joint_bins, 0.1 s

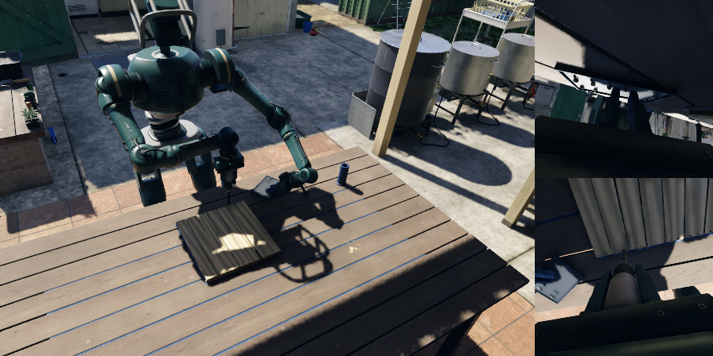R joints 64 1 -80 89 63 -98 87, 382 80 144, 1 0 -100, -6 -100 0, 34. L joints 45 37 -62 50 94 -108 36, 371 302 21, -67 -37 -65, 48 -88 0, 14. Torso joints 440. Base. Camera 1442 -494 1104, -64 46 -61, 54 84 6

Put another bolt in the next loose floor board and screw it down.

128 128 128 128 128 128 128 56 128 127 128 127 128 128 127 32 128 128 128 128
